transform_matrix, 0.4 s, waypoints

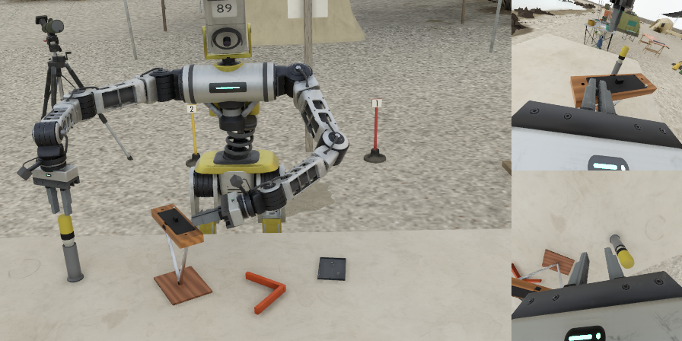R 557 -407 272, 0 0 -100, -33 -94 0, 30. L 555 -53 233, 14 -96 -24, -99 -14 0, 6. Base. Camera 1914 204 922, -92 -7 -38, -5 100 -4
right matrix: 0.944 -0.329 0.001 0.557 -0.329 -0.944 -0.002 -0.407 0.002 0.002 -1.000 0.272; gripper: 0.030
left matrix: 0.036 -0.990 0.135 0.555 -0.234 -0.140 -0.962 -0.053 0.972 0.003 -0.237 0.233; gripper: 0.006
base: 0.000 0.000 0.000

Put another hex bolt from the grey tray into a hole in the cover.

left matrix: 0.036 -0.990 0.135 0.554 -0.234 -0.140 -0.962 -0.057 0.972 0.003 -0.236 0.228; gripper: 0.005
